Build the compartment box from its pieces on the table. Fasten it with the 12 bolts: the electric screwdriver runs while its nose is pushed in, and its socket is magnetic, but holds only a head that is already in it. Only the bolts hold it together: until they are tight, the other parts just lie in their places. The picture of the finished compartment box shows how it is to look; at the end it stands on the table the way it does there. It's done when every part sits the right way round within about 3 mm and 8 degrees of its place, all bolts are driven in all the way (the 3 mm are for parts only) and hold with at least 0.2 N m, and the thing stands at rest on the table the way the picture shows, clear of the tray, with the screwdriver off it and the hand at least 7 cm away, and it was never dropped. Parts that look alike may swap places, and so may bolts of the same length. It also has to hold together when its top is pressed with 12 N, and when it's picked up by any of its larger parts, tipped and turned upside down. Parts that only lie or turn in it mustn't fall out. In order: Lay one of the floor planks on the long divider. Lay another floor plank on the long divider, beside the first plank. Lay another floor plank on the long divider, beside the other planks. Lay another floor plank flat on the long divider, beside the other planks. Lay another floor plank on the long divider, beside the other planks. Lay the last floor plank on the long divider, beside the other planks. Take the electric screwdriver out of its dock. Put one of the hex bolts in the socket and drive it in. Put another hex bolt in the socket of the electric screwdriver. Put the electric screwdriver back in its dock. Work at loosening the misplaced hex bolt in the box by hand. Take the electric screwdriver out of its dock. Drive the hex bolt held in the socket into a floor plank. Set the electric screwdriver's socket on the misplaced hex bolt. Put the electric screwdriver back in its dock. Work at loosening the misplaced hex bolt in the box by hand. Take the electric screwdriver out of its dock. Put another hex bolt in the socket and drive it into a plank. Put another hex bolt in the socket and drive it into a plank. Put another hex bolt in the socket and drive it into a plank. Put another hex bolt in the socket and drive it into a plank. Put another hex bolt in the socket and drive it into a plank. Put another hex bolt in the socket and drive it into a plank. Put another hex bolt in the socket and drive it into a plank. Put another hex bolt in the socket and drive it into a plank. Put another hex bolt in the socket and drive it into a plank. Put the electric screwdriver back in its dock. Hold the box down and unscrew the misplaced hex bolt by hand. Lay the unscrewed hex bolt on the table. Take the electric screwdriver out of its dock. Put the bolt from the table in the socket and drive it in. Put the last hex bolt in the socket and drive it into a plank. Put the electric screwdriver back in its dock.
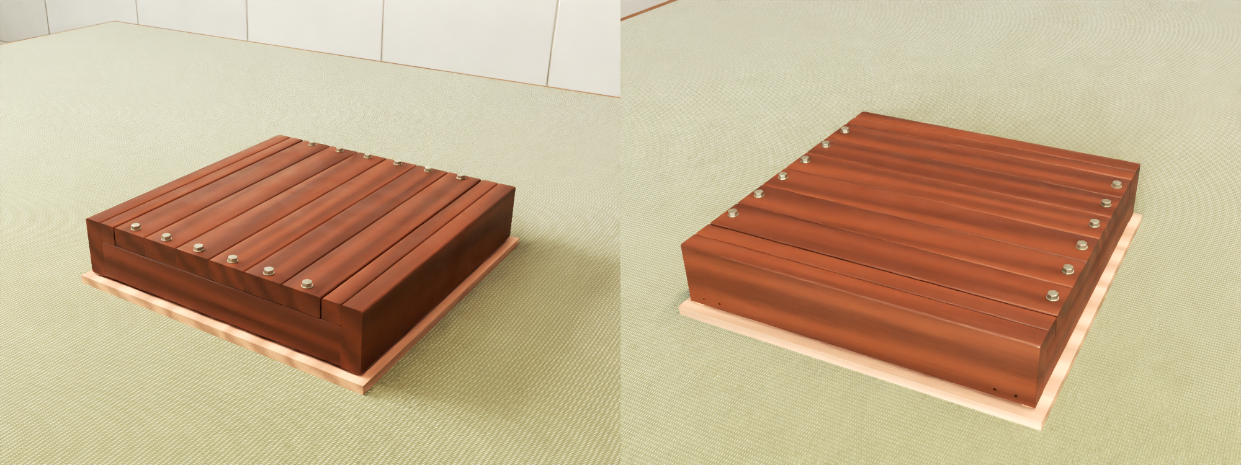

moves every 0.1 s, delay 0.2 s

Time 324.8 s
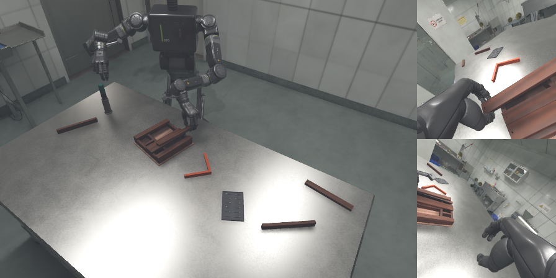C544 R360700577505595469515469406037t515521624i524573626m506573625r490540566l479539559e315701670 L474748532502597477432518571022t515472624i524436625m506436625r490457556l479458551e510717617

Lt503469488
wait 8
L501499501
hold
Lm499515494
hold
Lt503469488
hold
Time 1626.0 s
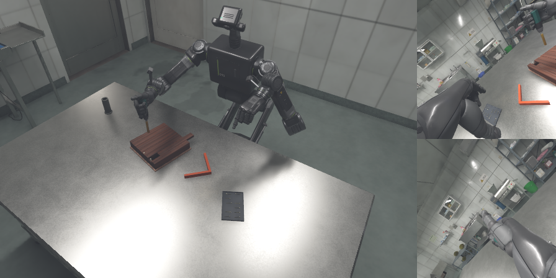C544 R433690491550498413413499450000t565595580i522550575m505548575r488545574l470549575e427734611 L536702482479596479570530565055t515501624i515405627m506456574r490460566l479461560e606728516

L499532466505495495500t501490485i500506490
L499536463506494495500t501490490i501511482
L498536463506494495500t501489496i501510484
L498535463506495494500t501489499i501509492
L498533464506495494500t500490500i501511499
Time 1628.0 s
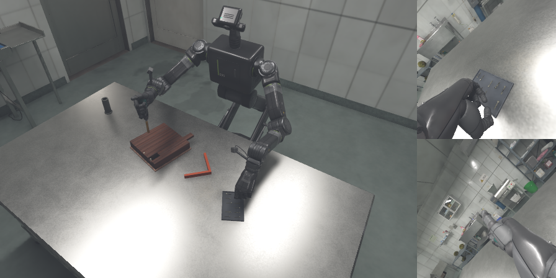C544 R433690491550498413413499450000t565595580i522550575m505548575r488545574l470549575e427734611 L537763434505600507553491584003t517466606i518440608m506456574r490460566l479461559e588732514

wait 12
L499499501
L495501504500499500500
L491504507500497500500
L492507507
L496508504
L499507502
L500506501
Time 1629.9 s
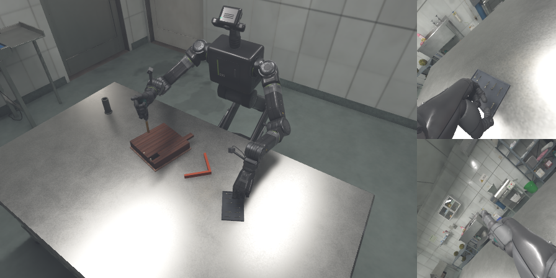C544 R433690491550498413413499450000t565595580i522550575m505548575r488545574l470549575e427734611 L534765435504600508551491585003t517466606i518440608m506456574r490460566l479461559e588734515

L501503501
L501501501
L500500501
L500501501
hold
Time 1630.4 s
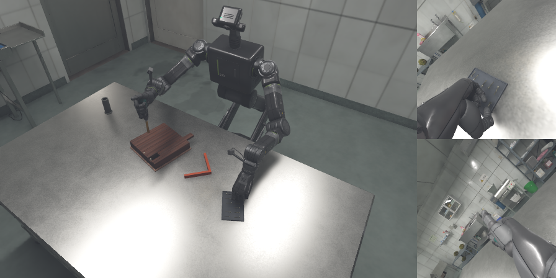C544 R433690491550498413413499450000t565595580i522550575m505548575r488545574l470549575e427734611 L534768435504600508551491585003t518466606i518440608m506456574r490460566l479461559e588735516

hold
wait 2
Lt500500501e494503502
L500500501
L499500500
L499500499
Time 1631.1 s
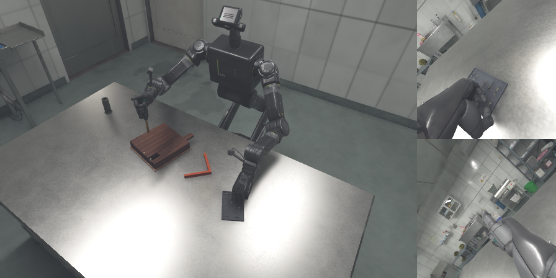C544 R433690491550498413413499450000t565595580i522550575m505548575r488545574l470549575e427734611 L534768435504600507551491585002t517465606i518440608m506456574r490460566l479461559e587736516

L498501499i500501500
L498500499
L498500499
hold
Li499498502
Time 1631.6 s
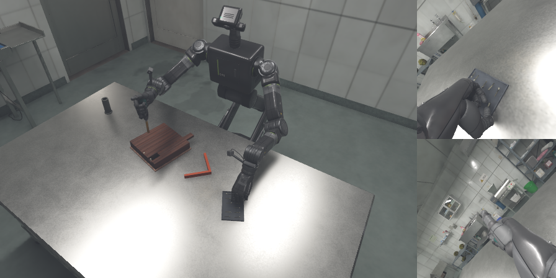C544 R433690491550498413413499450000t565595580i522550575m505548575r488545574l470549575e427734611 L533769434504600508551491585002t517466607i519442607m506456574r490460566l479461559e585735516

L500500501
Li499497502
Li499497502
hold
Li499496502
Lt500498499i499499502
Lt500495499i500504501
hold
Lt500497500i500505500
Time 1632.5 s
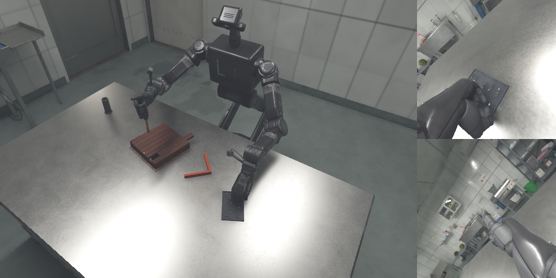C544 R433690491550498413413499450000t565595580i522550575m505548575r488545574l470549575e427734611 L533768434504600507551492585001t517465607i518442607m506456574r490460566l479461559e585735516

Li500504500
Lt500498500
Lt500501500i500500501
Lt500498498i500502499r500500499l500500499
Lt501496497i501504498m500500497r500500497l500500497
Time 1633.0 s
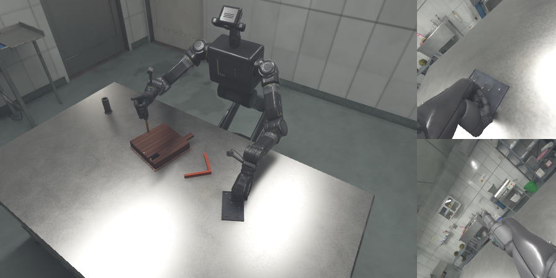C544 R433690491550498413413499450000t565595580i522550575m505548575r488545574l470549575e427734611 L533768434504600507551492585000t517461607i519447608m506457574r490460566l479461559e585735516

Lt501494497i501506497
Lm500500497r500500497l501500497
Lm500500497r500500497
L501499501t501497499i501504498m500500497l501499498
L501497501t500497499i500503498m500500497r500500497l500499498
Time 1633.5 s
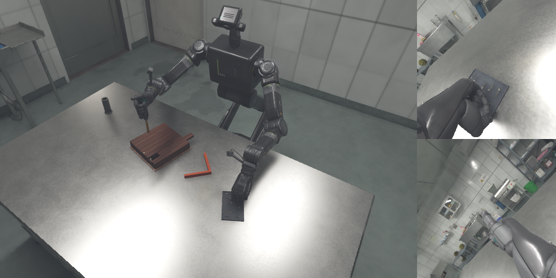C544 R433690491550498413413499450000t565595580i522550575m505548575r488545574l470549575e427734611 L533769434504600507551492585000t518460605i519448607m506456571r490460563l479461556e585735516

L501494501m500500497r500499498
L500491501r500499498
L500490502i501504498m500499498l500499499
L500493502r500499498
Lm500499498l500499499
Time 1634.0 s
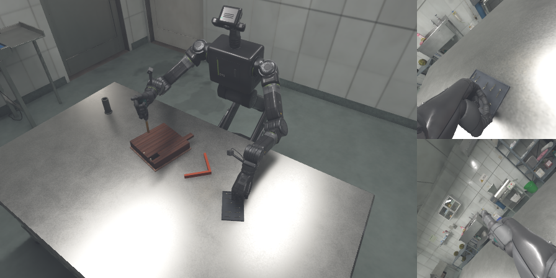C544 R433690491550498413413499450000t565595580i522550575m505548575r488545574l470549575e427734611 L533767434504600508551491585000t517460606i519448608m506456566r490459559l479460553e585735515

hold
Lr500499499
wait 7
L500498501
hold
hold
hold
hold
hold
hold
R504497501 L500493501
R509495501500499501500 L500484502
R512493501499498501500 L500477503
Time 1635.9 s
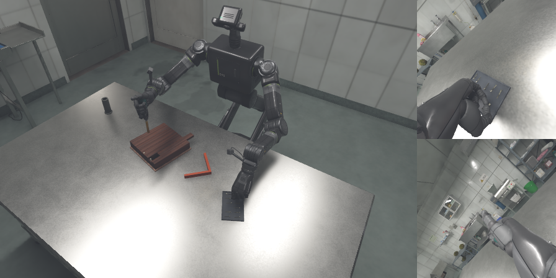C544 R433690491550498413413499450000t565595580i522550575m505548575r488545574l470549575e427734611 L533766434504600508551491585000t517460606i519448608m506455564r490457557l479459552e585734515

R513492502499497501500 L498474505501500501500
R515491501499497502500 L495475507503502504500
R518491500499497502500 L493477509505503506500
R520491500499497502500 L491481512507504508500
R520490501500496502500 L489484514509505510500
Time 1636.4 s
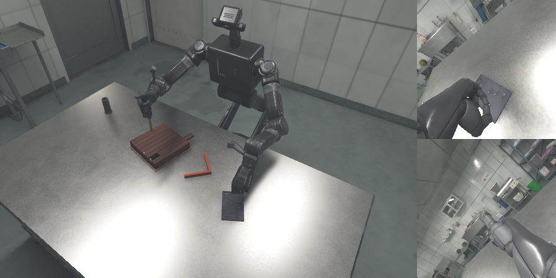C544 R439687491553497415415497447000t565595580i522550575m505548575r488545574l470549575e428734609 L532756435502600509552491585000t517460606i519448608m506455564r490457557l479459552e584731514

R520489502499496502500 L487488515510505511500
R522488502499496502500 L486489516510505512500
R523489501499496502500 L485490517510505512500t501498499
R524488501499496502500e502495492 L485490517510506513500
R524488501499496502500 L485490518510506513500
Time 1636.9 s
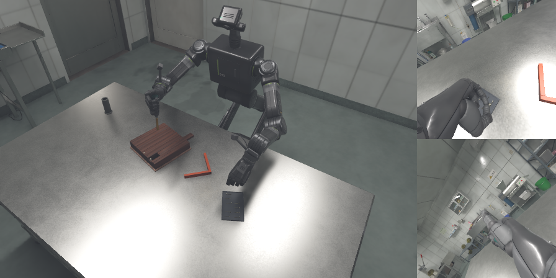C544 R450683491558497419419493442000t565595580i522550575m505548575r488545574l470549575e430733606 L525749442486596525561489579000t517460606i519448608m506455564r490457557l479459552e582730513

R523489502499496502500 L486490518510505512500t500497499
R522489502499496502500 L485490518510505512500
R522488501499496502500 L485490518510506512500
R523487501498496502500 L485490518510506512500
R524489501498496502500e504494492 L486491518510505512500
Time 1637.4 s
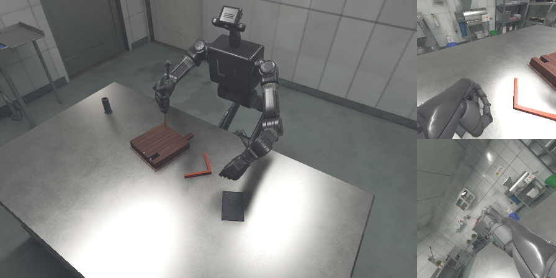C544 R462678491564498423423490437000t565595580i522550575m505548575r488545574l470549575e432731602 L517744451469585543570490571000t518461606i519448608m506455564r490457557l479459552e579731513

R523490502499496502500 L486491517510505512500
R522489502499496502500 L486491517510506513500
R521489502499496502500 L485491518510506513500
R522489502499496502500 L485491518510505512500
R523488502498496503500 L484491518510505512500
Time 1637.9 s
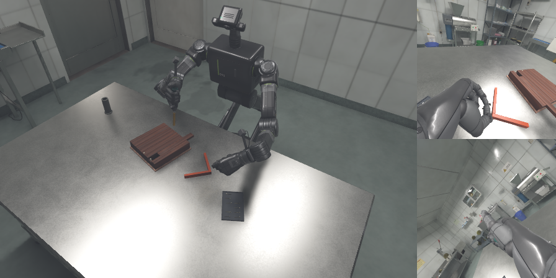C544 R474673491569497428428486432000t565595580i522550575m505548575r488545574l470549575e435729597 L509739460457567560579495562000t518461606i519448608m506455564r490457557l479459552e574733515

R523488502498496503500 L484491518510506512500
R523489502499496502500 L484492518510506512500
R523489502499495502500 L483492518510506512500
R523488503499495502500e503491491 L483492518510505512500
R522488503499496502500 L484491517510505512500
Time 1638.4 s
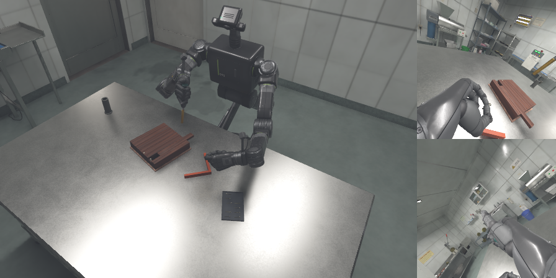C544 R485668492574498432433481428000t565595580i522550575m505548575r488545574l470549575e438726592 L501735468452547574584502554000t518461606i519448608m506455564r490457557l479459552e568736517

R522489503499496502500 L484492518510506512500
R521490502498496502500 L485491519510506513500
R518491502499497502500e504492494 L484492520510505513500
R516491502499497502500 L484492519510505512500e488504508
R514491502499497502500 L485492517509505511500
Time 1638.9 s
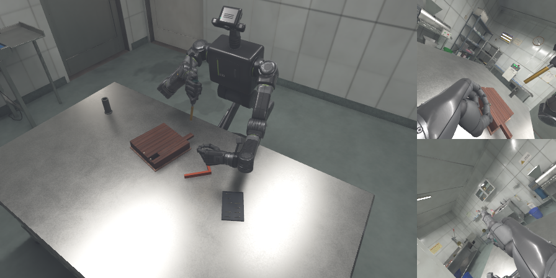C544 R498663492579498439440477423000t565595580i522550575m505548575r488545574l470549575e441722587 L492730478452520586588514546000t518461606i519448608m506455564r490457557l479459552e560739521

R514493502499498502500 L487494514507504509500e495502503
R512493502499498501500 L490495512506503507500
R509494502499498501500 L494496509504502505500e499501501
R506495501 L496496506502501503500
R506496502500499501500
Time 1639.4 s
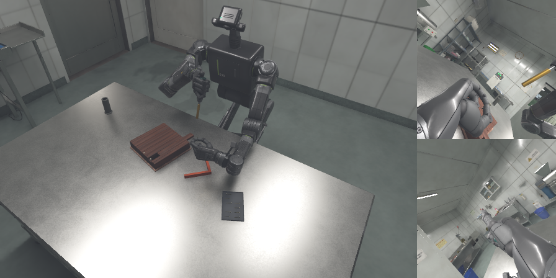C544 R506660493582499443444475421000t565595580i522550575m505548575r488545574l470549575e444719584 L485727486458499591588523542000t518461606i519448608m506455564r490457557l479459552e556742524

R504497502500499501500
Li500504497
hold
hold
hold
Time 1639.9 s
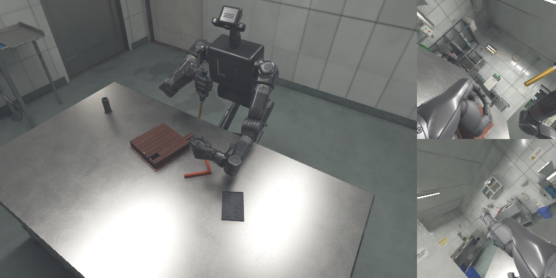C544 R508659493583500444446474420000t565595580i522550575m505548575r488545574l470549575e445718583 L484726487458496591588525541000t518461606i519448608m506455564r490457557l479459552e555742525

hold
hold
hold
hold
Li501504497
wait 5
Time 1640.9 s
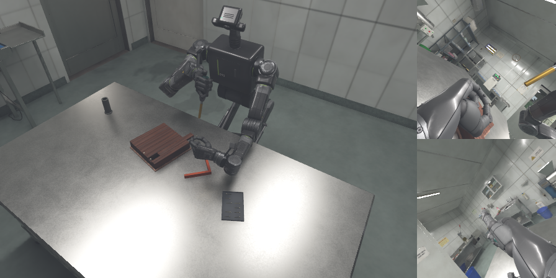C544 R508659493583500444446474420000t565595580i522550575m505548575r488545574l470549575e445718583 L484726487458496591588525541000t518461606i519448608m506455564r490457557l479459552e555742525

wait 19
R499500501500502500500 L500498502
R497502498499506499500 L500497502
R494505495498511497500e514516497 L500496502e504499497
R492508494498515496500e516518497 L500495502
R491510494498517495500e516517498 L501495502t501498500
R491511494497518495500e516514498 L500495502
R490510494497518495500e515512498 L500496502t500498499
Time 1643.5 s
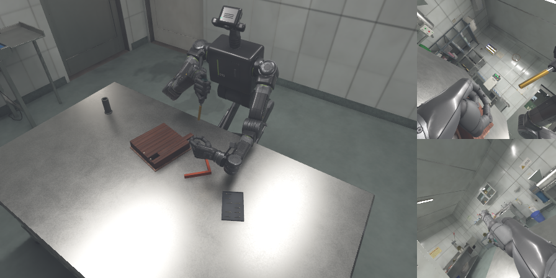C544 R505661490574495433435475429000t565595580i522550575m505548575r488545574l470549575e450723582 L484725487458496591588525541000t518461606i519448608m506455564r490457557l479459552e557742524

R489511495497518495500e514510497
R489510496497517495500m500500497e513506497
R490510496497517495500e511502496
R491509497498516495500e509498495
R492510497498514496500e504496496
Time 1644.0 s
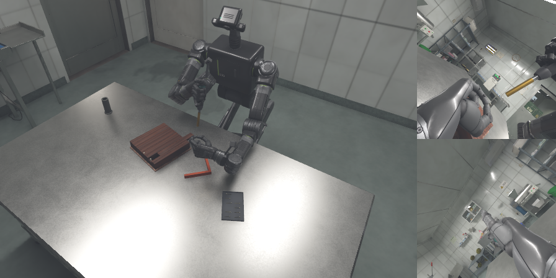C544 R499667486550486414414479454000t565595580i522550575m505548575r488545574l470549575e457730582 L484724487458496591588525541000t518461606i519448608m506455564r490457557l479459552e557742524

R494508498499510497500e500494497
R496506499499506499500e497494498
R497504500
hold
R500499501501500500500e499497500
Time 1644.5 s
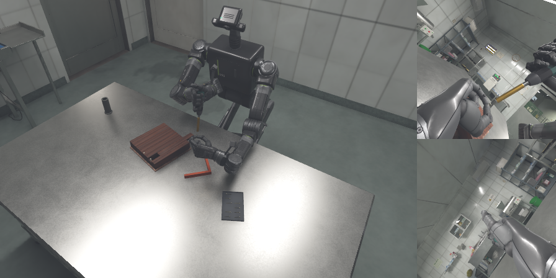C544 R495672483530480407405484473000t565595580i522550575m505547574r488545574l470549575e459728580 L484724487458496591588525541000t518461606i519448608m506455564r490457557l479459552e557742524

L500498502
hold
hold
hold
hold
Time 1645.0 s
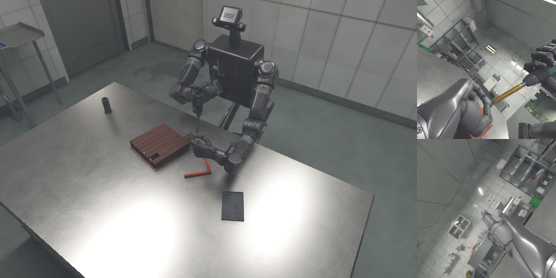C544 R495673483529480406405484474000t565595580i522550575m505547574r488545574l470549575e458727580 L484724487458496591588525541000t518461606i519448608m506455564r490457557l479459552e557742524

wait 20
L500497502500501500500
L501495502500502500500
L501493501500502499500
L501493501500502499500
L501494502
hold
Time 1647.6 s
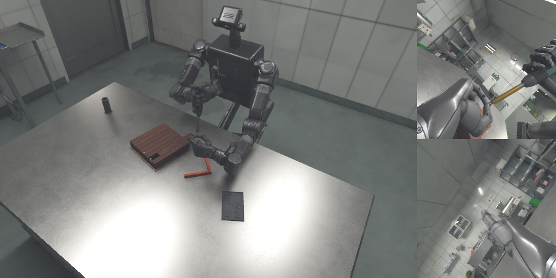C544 R495673483529480406405484474000t565595580i522550575m505547574r488545574l470549575e458727580 L484723487460496592589524540000t518461606i519448608m506455564r490457557l479459552e556741523

hold
Lt499498499
hold
hold
hold
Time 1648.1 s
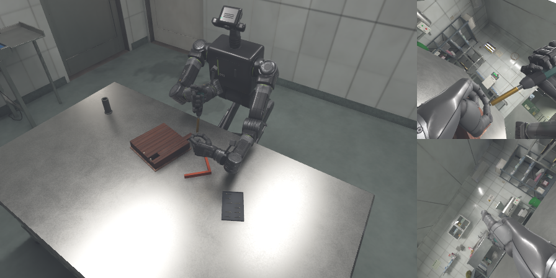C544 R495673483529480406405484474000t565595580i522550575m505547574r488545574l470549575e458727580 L484722487461496592589524539000t518461606i519448608m506455564r490457557l479459552e556740523

L500498502
L500497503
L500495503
L500495503
hold
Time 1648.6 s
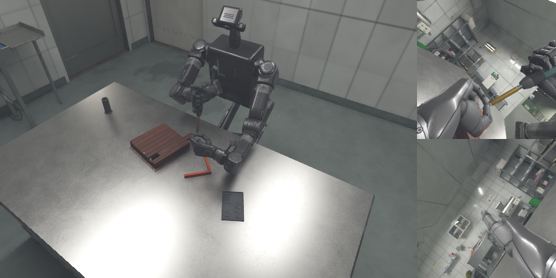C544 R495673483529480406405484474000t565595580i522550575m505547574r488545574l470549575e458727580 L484722488461496592589524539000t517461606i519448608m506455564r490457557l479459552e556740523

hold
hold
L500500501
L500501501
L499504501
L499506500
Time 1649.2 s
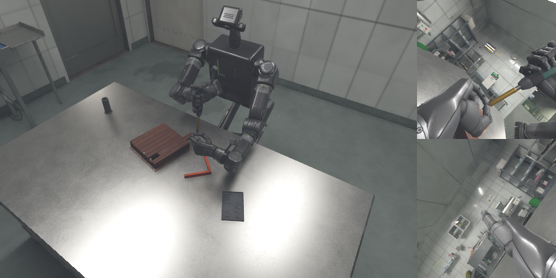C544 R495673483529480406405484474000t565595580i522550575m505547574r488545574l470549575e458727580 L484721488461496592589524539000t517461606i519448608m506455564r490457557l479459552e556741523

L499508500
L499510499
L499509499
L499505500t501497499
L499502501t501496498i500502499
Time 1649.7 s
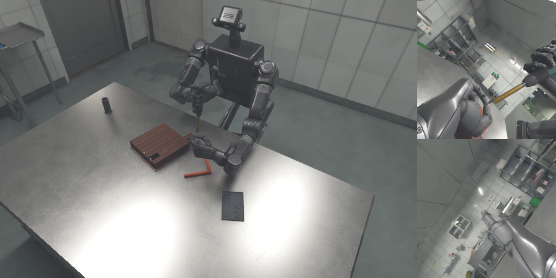C544 R495673483529480406405484474000t565595580i522550575m505547574r488545574l470549575e458727580 L484725487461496592589524539000t517461606i519449607m506455564r490457557l479459552e556740523

hold
hold
hold
hold
hold
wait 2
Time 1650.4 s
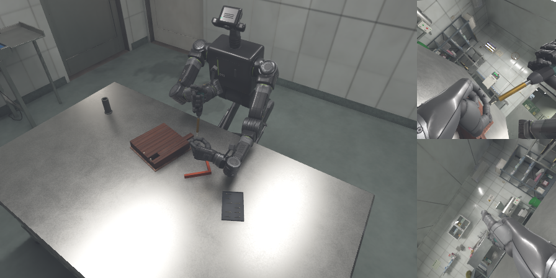C544 R495673483529480406405484474000t565595580i522550575m505547574r488545574l470549575e458727580 L484727486461496592589524539000t517460606i519449607m506455564r490457557l479459552e556739522

hold
hold
hold
hold
hold
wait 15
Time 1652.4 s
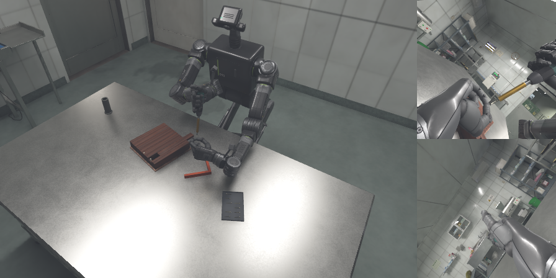C544 R495673483529480406405484474000t565595580i522550575m505547574r488545574l470549575e458727580 L484727486461496592589524539000t517460606i519449607m506455564r490457557l479459552e556739522

hold
hold
hold
hold
hold
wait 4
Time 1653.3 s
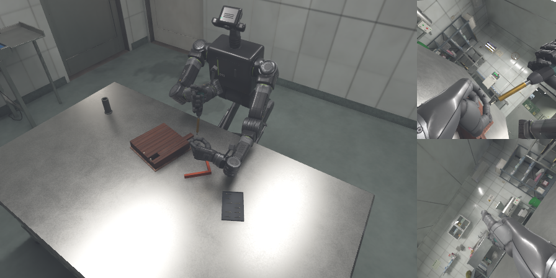C544 R495673483529480406405484474000t565595580i522550575m505547574r488545574l470549575e458727580 L484727486461496592589524539000t517460606i519449607m506455564r490457557l479459552e556739522

hold
hold
hold
hold
hold
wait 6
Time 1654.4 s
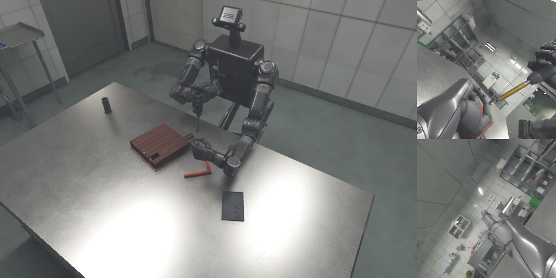C544 R495673483529480406405484474000t565595580i522550575m505547574r488545574l470549575e458727580 L484727486461496592589524539000t517460606i519449607m506455564r490457557l479459552e556739522

hold
hold
hold
hold
hold
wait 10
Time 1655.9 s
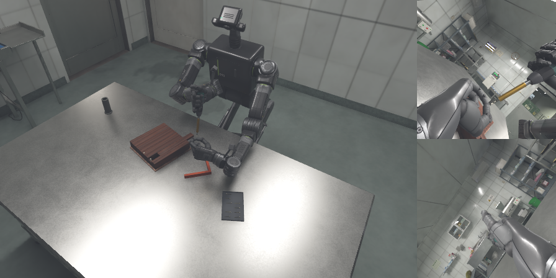C544 R495673483529480406405484474000t565595580i522550575m505547574r488545574l470549575e458727580 L484727486461496592589524539000t517460606i519449607m506455564r490457557l479459552e556739522

hold
hold
hold
hold
hold
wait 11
